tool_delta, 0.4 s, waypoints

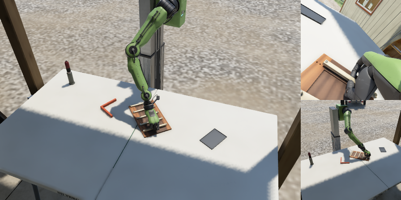R 18 1182 1101, 1 100 -8, 36 -7 -93, 0, tips 18 36 106, 19 57 108, 6 45 65, -10 42 57. Base. Camera 1197, -1 65 76, 100 1 0

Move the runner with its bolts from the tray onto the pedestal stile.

R501499507500500500499t500503498i500497499m500500500r500499501 B500500500
